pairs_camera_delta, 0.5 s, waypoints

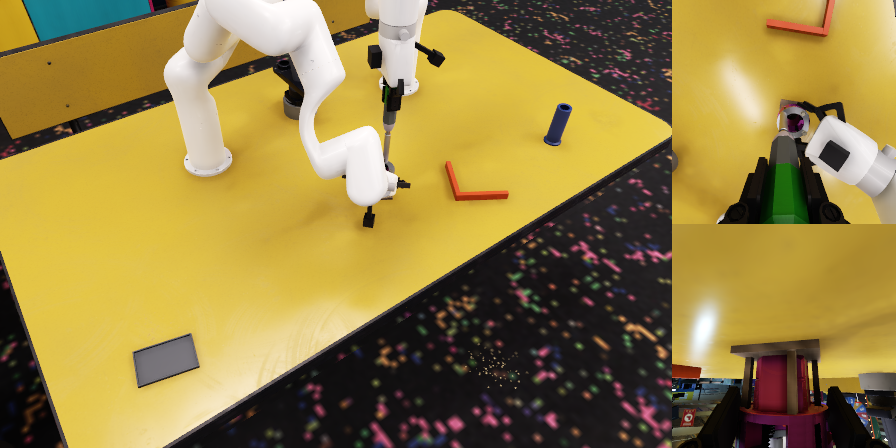R 104 -110 1292, 18 -15 97, -97 -17 15, 72. L 124 -283 1169, 0 70 72, 19 70 -68, 28. Camera 1674, 1 -69 -73

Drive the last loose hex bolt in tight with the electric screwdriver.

R: position x=+0 y=+0 z=+1 rotation rx=-0.1 ry=-0.1 rz=+0.1 grip=-10 | L: position x=-15 y=+5 z=-36 rotation rx=+0.3 ry=+0.2 rz=-0.2 grip=-28
